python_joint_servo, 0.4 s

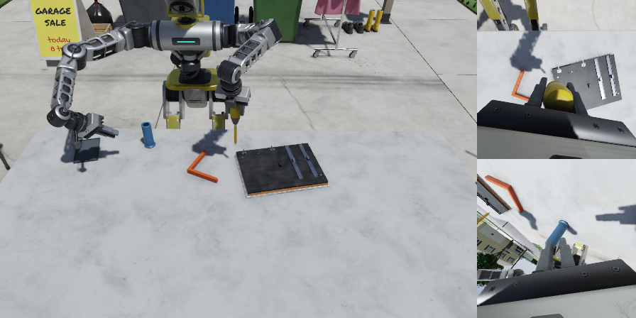R joints 95 42 -119 54 -28 95 3, 475 -257 136, -40 64 -66, -17 -76 -63, 14. L joints 116 24 -122 63 -54 105 16, 485 215 251, -36 10 -93, 27 96 0, 37. Torso joints 354. Base. Camera 1570 227 978, -75 0 -66, -1 100 0
right.servo_j([1.658, 0.732, -2.083, 0.943, -0.482, 1.650, 0.054])
right.gripper.move(0.014)
left.servo_j([2.033, 0.419, -2.121, 1.106, -0.935, 1.841, 0.283])
left.gripper.move(0.037)
torso.move(0.354)
base.move(0.000, 0.000, 0.000)

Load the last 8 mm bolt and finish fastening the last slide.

right.servo_j([1.770, 0.752, -2.191, 0.977, -0.574, 1.639, 0.632])
left.servo_j([2.032, 0.599, -2.177, 1.011, -0.847, 1.813, 0.659])
left.gripper.move(0.027)
torso.move(0.350)
